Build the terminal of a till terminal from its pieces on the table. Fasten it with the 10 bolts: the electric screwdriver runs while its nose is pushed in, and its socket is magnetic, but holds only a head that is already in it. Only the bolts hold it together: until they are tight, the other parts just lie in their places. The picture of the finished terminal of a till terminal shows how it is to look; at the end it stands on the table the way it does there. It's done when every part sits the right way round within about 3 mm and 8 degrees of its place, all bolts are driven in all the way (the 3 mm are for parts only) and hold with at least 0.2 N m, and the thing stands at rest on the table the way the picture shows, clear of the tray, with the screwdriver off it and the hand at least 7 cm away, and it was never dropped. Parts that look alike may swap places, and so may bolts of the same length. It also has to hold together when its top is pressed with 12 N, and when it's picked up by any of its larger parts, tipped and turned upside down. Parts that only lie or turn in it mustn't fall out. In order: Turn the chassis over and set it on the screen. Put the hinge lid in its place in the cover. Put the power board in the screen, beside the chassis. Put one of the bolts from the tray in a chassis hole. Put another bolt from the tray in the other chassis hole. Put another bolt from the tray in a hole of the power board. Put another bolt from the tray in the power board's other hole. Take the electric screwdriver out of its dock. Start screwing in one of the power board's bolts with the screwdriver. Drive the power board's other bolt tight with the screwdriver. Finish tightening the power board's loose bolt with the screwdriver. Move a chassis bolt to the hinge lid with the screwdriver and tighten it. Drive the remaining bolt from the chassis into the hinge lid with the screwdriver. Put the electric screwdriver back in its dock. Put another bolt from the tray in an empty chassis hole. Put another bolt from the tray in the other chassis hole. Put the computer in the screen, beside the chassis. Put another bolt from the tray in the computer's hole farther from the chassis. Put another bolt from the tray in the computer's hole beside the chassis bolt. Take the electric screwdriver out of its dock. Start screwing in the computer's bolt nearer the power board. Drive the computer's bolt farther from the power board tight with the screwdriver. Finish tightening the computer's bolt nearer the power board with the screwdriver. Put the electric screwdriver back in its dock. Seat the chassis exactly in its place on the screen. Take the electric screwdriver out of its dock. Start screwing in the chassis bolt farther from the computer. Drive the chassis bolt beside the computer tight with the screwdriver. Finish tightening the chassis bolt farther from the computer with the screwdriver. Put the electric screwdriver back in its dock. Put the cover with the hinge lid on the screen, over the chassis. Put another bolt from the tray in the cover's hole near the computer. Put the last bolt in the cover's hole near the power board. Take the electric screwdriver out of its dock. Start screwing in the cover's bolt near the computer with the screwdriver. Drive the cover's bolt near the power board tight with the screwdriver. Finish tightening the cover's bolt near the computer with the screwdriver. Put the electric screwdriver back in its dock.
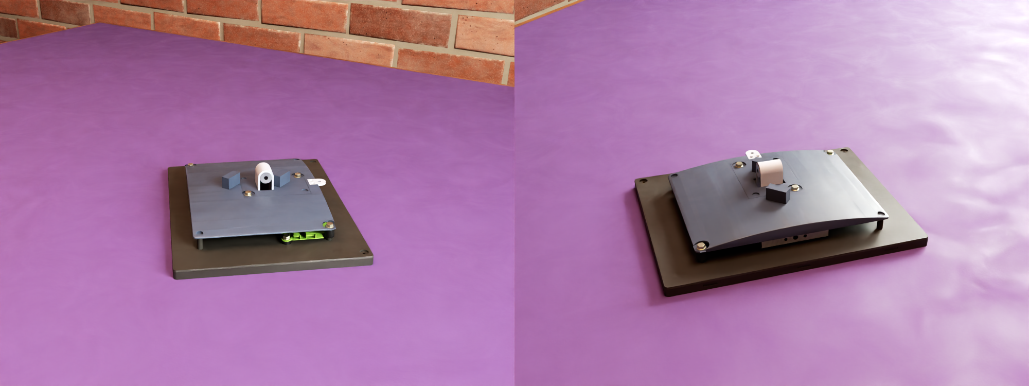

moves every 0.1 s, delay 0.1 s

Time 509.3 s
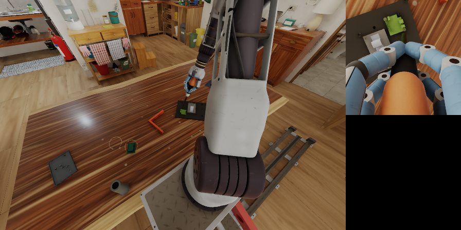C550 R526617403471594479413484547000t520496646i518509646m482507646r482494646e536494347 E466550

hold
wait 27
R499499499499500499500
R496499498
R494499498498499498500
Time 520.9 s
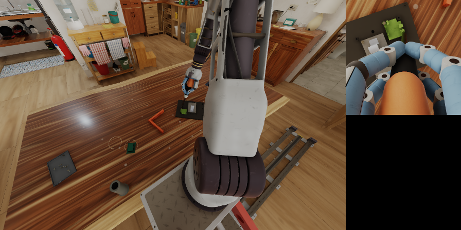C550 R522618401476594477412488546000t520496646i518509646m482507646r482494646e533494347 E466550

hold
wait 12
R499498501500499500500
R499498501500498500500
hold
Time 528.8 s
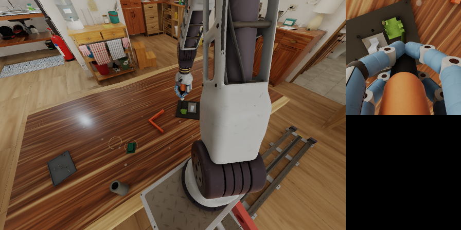C550 R514617393500600500410500543000t520496646i518509646m482507646r482494646e521483332 E466550

hold
hold
hold
R500500500
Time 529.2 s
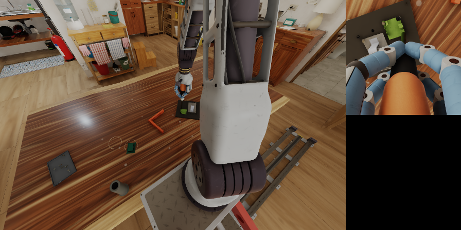C550 R513617393500600500410500543000t520496646i518509646m482507646r482494646e521483332 E466550

hold
hold
hold
hold
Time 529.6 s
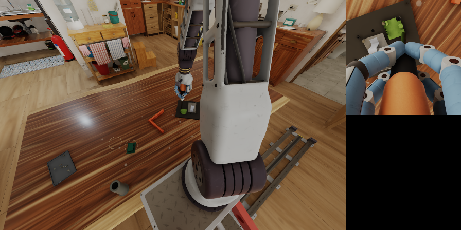C550 R513617393500600500410500543000t520496646i518509646m482507646r482494646e521483332 E466550

hold
hold
hold
hold
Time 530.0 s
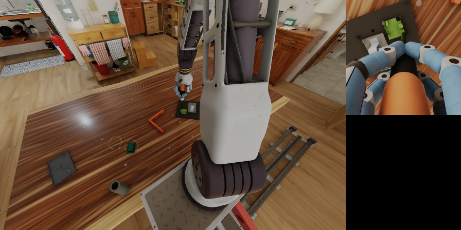C550 R513617393500600500410500543000t520496646i518509646m482507646r482494646e521483332 E466550

hold
hold
hold
hold
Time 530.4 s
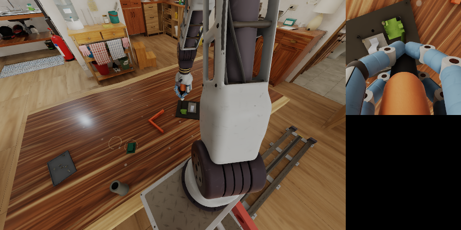C550 R513617393500600500410500543000t520496646i518509646m482507646r482494646e521483332 E466550

hold
hold
hold
R500500501
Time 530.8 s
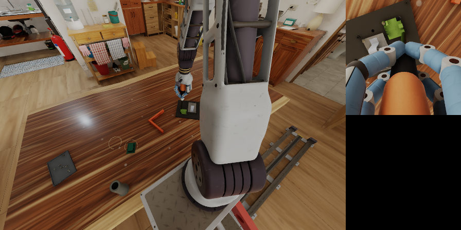C550 R513617393500600500410500543000t520496646i518509646m482507646r482494646e521483332 E466550

hold
hold
hold
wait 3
R500501500
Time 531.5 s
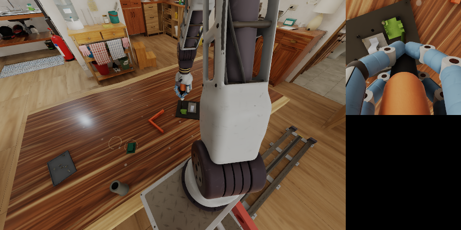C550 R513617393500600500410500543000t520496646i518509646m482507646r482494646e521483332 E466550

hold
hold
hold
hold
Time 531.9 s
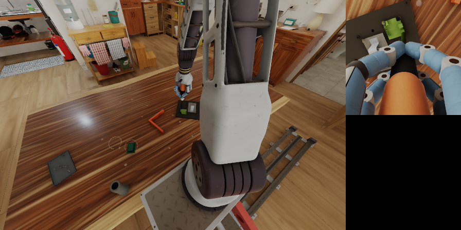C550 R513617393500600500410500543000t520496646i518509646m482507646r482494646e521483332 E466550

hold
hold
hold
hold
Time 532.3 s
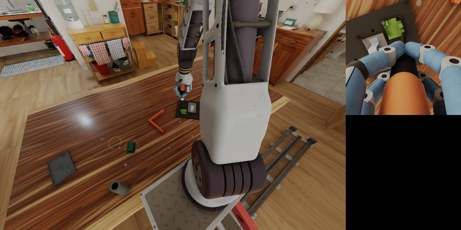C550 R513617393500600500410500543000t520496646i518509646m482507646r482494646e521483332 E466550

hold
hold
hold
hold
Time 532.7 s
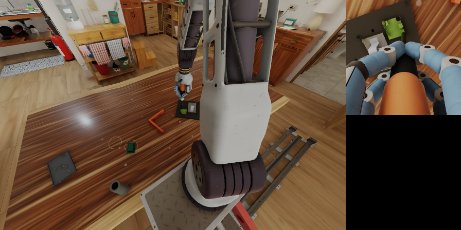C550 R513617393500600500410500543000t520496646i518509646m482507646r482494646e521483332 E466550

hold
R500500501
hold
hold
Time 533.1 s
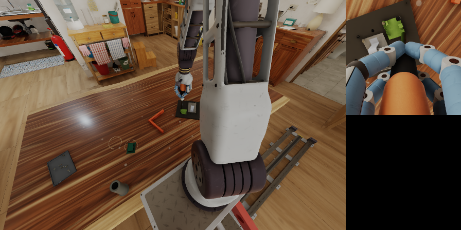C550 R513617393500600500410500543000t520496646i518509646m482507646r482494646e521483332 E466550

R500500500
hold
hold
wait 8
R500500501
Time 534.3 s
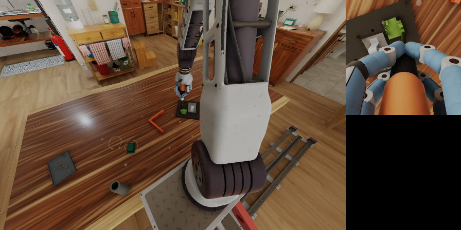C550 R513617393500600500410500543000t520496646i518509646m482507646r482494646e521483332 E466550

R500500502
R500500502
hold
hold
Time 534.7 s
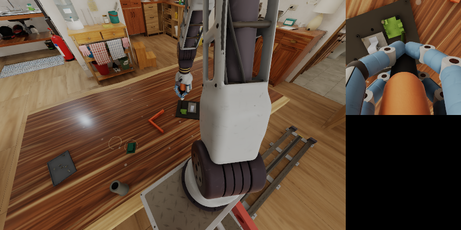C550 R513617394500600500410500543000t520496646i518509646m482507646r482494646e521483332 E466550

hold
hold
hold
hold
hold
hold
hold
hold
hold
hold
hold
hold
hold
hold
hold
hold
hold
hold
hold
R500500500
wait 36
R500499499
hold
R500498500
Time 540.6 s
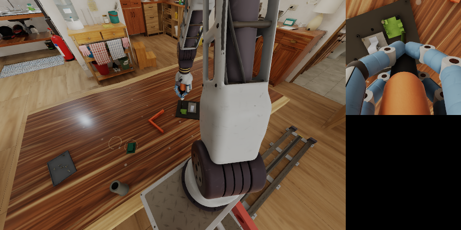C550 R513617393500600500410500543000t520496646i518509646m482507646r482494646e521483332 E466550

hold
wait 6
R500498500
R500494499
R500491499e501493499
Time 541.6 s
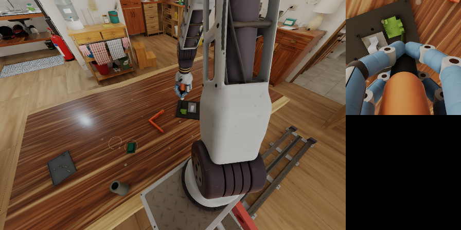C550 R513616393500600500410500543000t520496646i518509646m482507646r482494646e521483331 E466550

R500493500
R500497501
hold
hold
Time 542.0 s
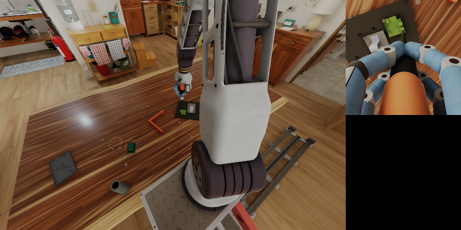C550 R513617394500600500410500543000t520496646i518509646m482507646r482494646e520483332 E466550

hold
hold
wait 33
R500497500
R501492501
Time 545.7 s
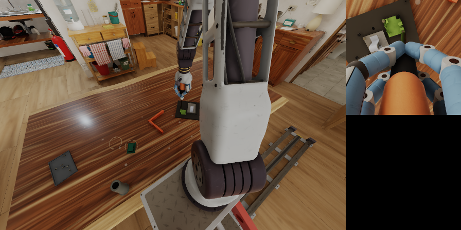C550 R513616394500600500410500543000t520496646i518509646m482507646r482494646e520483332 E466550

R501489501
R501490499501499500500
R501493497503495500500
R502496493506490500500
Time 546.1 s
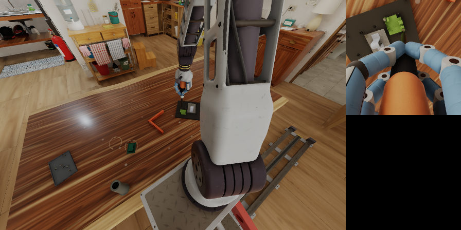C550 R513613394500600502408499540000t520496646i518509646m482507646r482494646e521481329 E466550

R502497490507487501500
R501496489508487501500
R501497492507489500500
R501498496
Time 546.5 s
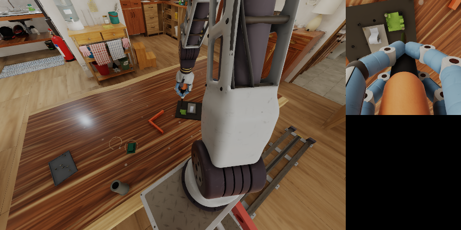C550 R514612390498599513403495523000t520496646i518509646m482507646r482494646e522477322 E466550

R501501499501498500500
R500505500
R500507500
hold
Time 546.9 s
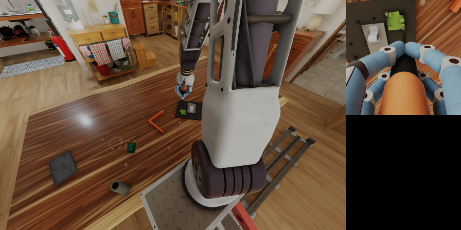C550 R514614390498599514402495521000t520496646i518509646m482507646r482494646e522478323 E466550

hold
R500499500
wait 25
R500499498501499500500
R499499495503500499500
R497499491505500499500
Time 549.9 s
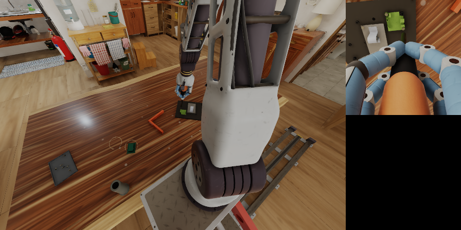C550 R514614390498599515402495521000t520496646i518509646m482507646r482494646e522477322 E466550

R497499489505500499500
R498499491504500499500
hold
hold
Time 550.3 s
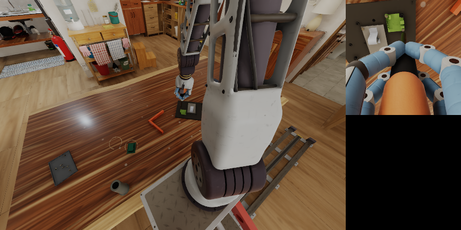C550 R513614386500598521402495521000t520496646i518509646m482507646r482494646e521476319 E466550

R500499500
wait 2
R500500501
R500502501
R500505501e499505501
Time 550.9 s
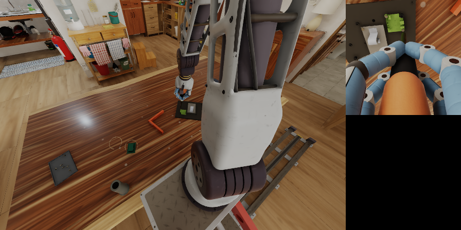C550 R513615387500598521402495521000t520496646i518509646m482507646r482494646e521476320 E466550

R500507500
R500507500e499508499
R500505499
R500504500
